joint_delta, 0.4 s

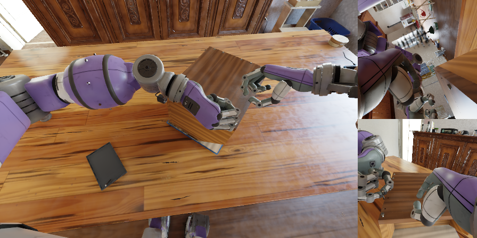R joints 46 54 -15 119 95 -65 1, 426 -134 236, -18 51 -84, 74 64 22, 1, tips 18 35 107, 18 59 108, 6 43 74, -10 40 66. L joints 83 42 -76 118 132 -37 -150, 365 -99 253, 36 -91 -23, 93 37 0, 0, tips 18 -39 106, 19 -52 108, 6 -43 71, -10 -40 63. Torso joints 433. Base. Head 9 59. Camera 153 10 539, 51 8 -86, 15 -99 0

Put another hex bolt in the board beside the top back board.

R500500500500500500500501t500500500i501500500m500500500r500500500 L465494502481491491469501t500499499i500501499m500500500r500500500 B500500500
